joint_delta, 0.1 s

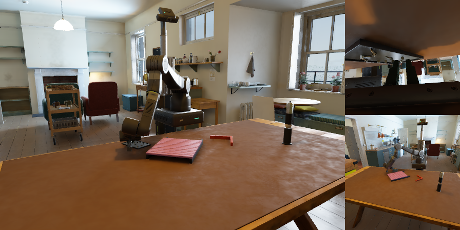R joints 50 79 61 -24 91 -19, 242 -460 25, -77 28 -58, -35 -94 0, 13. Torso joints 490. Base. Camera 1463 -921 415, -84 51 -19, 52 85 -1

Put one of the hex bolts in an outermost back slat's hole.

R500501508496487502500 B500500500
